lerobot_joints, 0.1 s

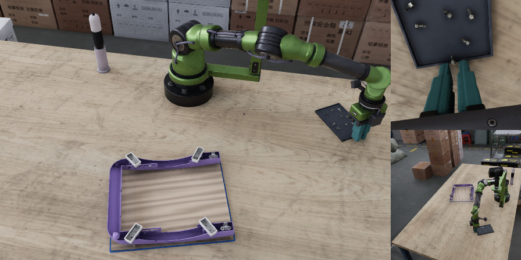R joints -56 66 46 60 -70 82 40, 133 554 22, 2 2 -100, -56 83 1, 11. Camera 1114 230 961, -69 -13 -71, -18 98 0
{"j1.pos": -55.7, "j2.pos": 65.9, "j3.pos": 46.5, "j4.pos": 59.7, "j5.pos": -69.6, "j6.pos": 82.1, "j7.pos": 40.3, "grip.pos": 12}

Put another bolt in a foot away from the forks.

{"j1.pos": -56.5, "j2.pos": 67.8, "j3.pos": 46.3, "j4.pos": 54.9, "j5.pos": -68.3, "j6.pos": 86.6, "j7.pos": 35.2, "grip.pos": 12}
